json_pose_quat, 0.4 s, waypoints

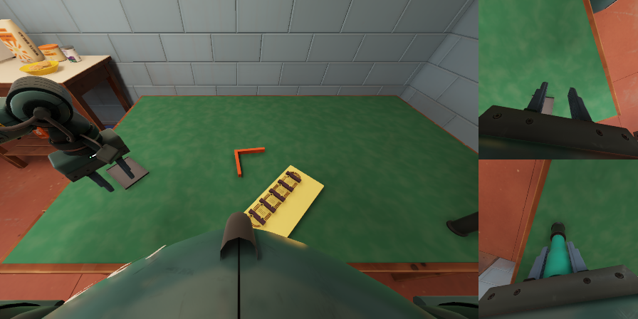R 278 -664 149, 1 -1 -100, 80 59 0, 35. L 339 301 171, 0 0 -100, -76 65 0, 40. Base. Head 0 48. Camera 108 0 503, 67 0 -74, 0 -100 0
{"right": {"position": [0.278, -0.664, 0.149], "rotation": [0.006, 0.451, 0.893, -0.004], "gripper": 0.035}, "left": {"position": [0.339, 0.301, 0.171], "rotation": [0.001, -0.420, 0.907, 0.000], "gripper": 0.040}, "base": [0.000, 0.000, 0.000], "head": [-0.001, 0.836]}

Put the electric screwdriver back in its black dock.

{"right": {"gripper": 0.070}, "head": [-0.004, 0.835]}
